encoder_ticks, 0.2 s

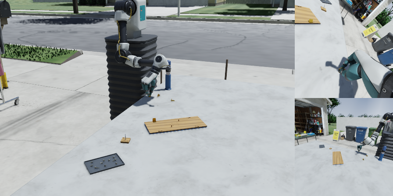R joints 3 17 88 -17 -107 113, 323 -446 63, 0 0 -100, -48 -88 0, 0, tips 16 41 122, 17 53 123, 7 45 63, -10 43 56, -22 42 51. Torso joints 430. Base. Camera 1056 -2014 692, -40 84 -35, 91 42 -1
2082,2245,3051,1856,830,3328,0,16,41,122,17,53,123,7,45,63,-10,43,56,-22,42,51,430,0,0,2048

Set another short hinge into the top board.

2082,2245,3051,1856,830,3328,0,17,46,120,18,48,121,7,44,64,-11,42,56,-21,41,52,430,0,0,2048
